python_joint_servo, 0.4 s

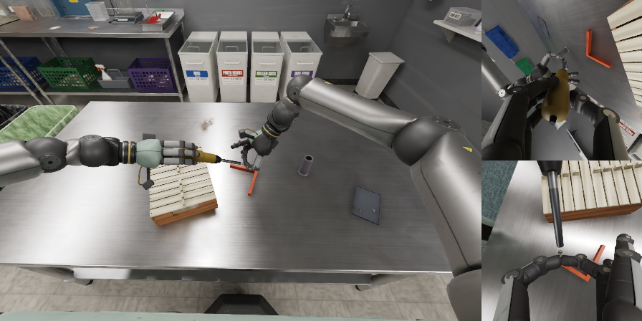R joints 83 24 -85 75 -73 20 125, 573 -3 169, -16 50 -85, 95 31 0, 0, tips 0 -9 129, 23 89 140, 0 5 130, -23 77 145. L joints 110 76 -128 121 -10 21 34, 518 160 272, 33 -85 -41, 47 53 -71, 30, tips 0 19 144, 23 -13 144, 0 -29 146, -23 -14 145. Torso joints 725. Base. Camera 134 3 690, 66 1 -75, 2 -100 0
right.servo_j([1.448, 0.411, -1.480, 1.311, -1.266, 0.343, 2.185])
right.gripper.move(0.000)
right.move_thumb(0.000, -0.009, 0.129)
right.move_index(0.023, 0.089, 0.140)
right.move_middle(0.000, 0.005, 0.130)
right.move_ring(-0.023, 0.077, 0.145)
left.servo_j([1.911, 1.334, -2.231, 2.113, -0.180, 0.370, 0.597])
left.gripper.move(0.030)
left.move_thumb(0.000, 0.019, 0.144)
left.move_index(0.023, -0.013, 0.144)
left.move_middle(0.000, -0.029, 0.146)
left.move_ring(-0.023, -0.014, 0.145)
torso.move(0.725)
base.move(0.000, 0.000, 0.000)

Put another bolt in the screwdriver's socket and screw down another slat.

right.servo_j([1.442, 0.411, -1.482, 1.310, -1.261, 0.340, 2.182])
right.move_thumb(0.000, -0.004, 0.125)
right.move_index(0.023, 0.088, 0.141)
right.move_middle(0.000, -0.003, 0.125)
right.move_ring(-0.023, 0.078, 0.145)
left.servo_j([1.793, 1.319, -2.132, 2.110, -0.176, 0.343, 0.580])
left.gripper.move(0.015)
left.move_thumb(0.000, -0.007, 0.131)
left.move_index(0.023, -0.008, 0.142)
left.move_middle(0.000, 0.004, 0.133)
left.move_ring(-0.023, -0.007, 0.142)
torso.move(0.730)
